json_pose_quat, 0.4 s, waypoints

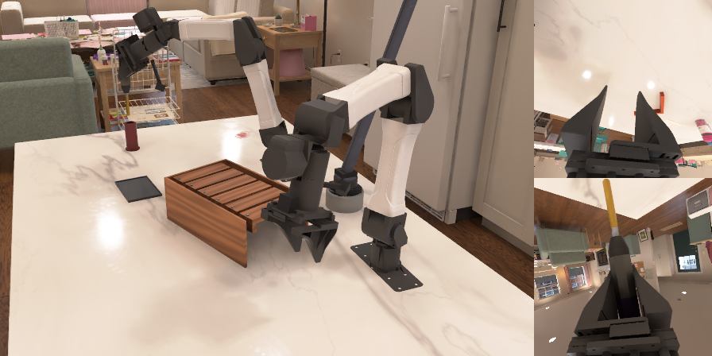R 461 -650 1007, 66 -57 -49, 66 75 0, 30. L 292 392 896, 24 10 -97, -36 93 0, 50. Camera 699 1231 1443, -33 -86 -40, -93 36 0
{"right": {"position": [0.461, -0.650, 1.007], "rotation": [0.473, 0.304, 0.808, -0.178], "gripper": 0.030}, "left": {"position": [0.292, 0.392, 0.896], "rotation": [0.128, -0.183, 0.974, 0.025], "gripper": 0.050}}

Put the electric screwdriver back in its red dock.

{"right": {"position": [0.460, -0.650, 0.995], "rotation": [0.466, 0.306, 0.811, -0.176], "gripper": 0.020}, "left": {"rotation": [0.128, -0.182, 0.975, 0.026]}}
